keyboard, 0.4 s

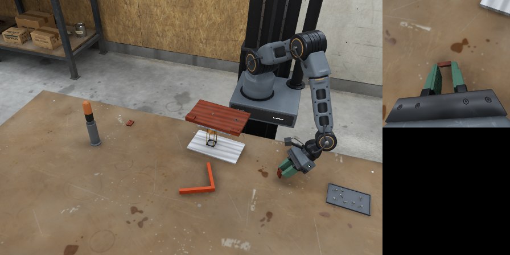R 357 938 849, -67 73 -13, -19 0 98, 23. Base. Camera 979, 0 65 76, 100 0 0

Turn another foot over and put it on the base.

> a13 r35 w11 i1 e3 l8 x23
